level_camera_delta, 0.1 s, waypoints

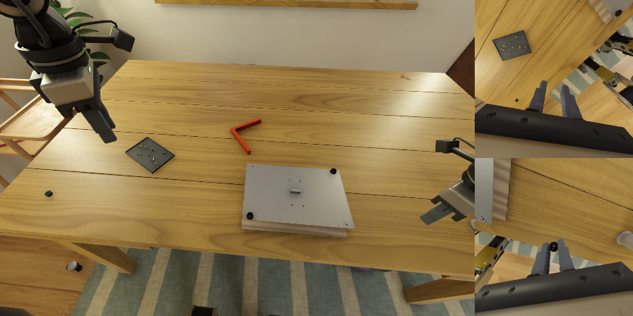R 417 414 186, 0 100 0, 90 0 44, 16. L -236 251 278, 0 100 0, 42 0 -91, 27. Base. Head 5 50. Camera 533, 0 77 64, 100 0 0

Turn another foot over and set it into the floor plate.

R441505502500463500485 L500500500 B500500500 E497498
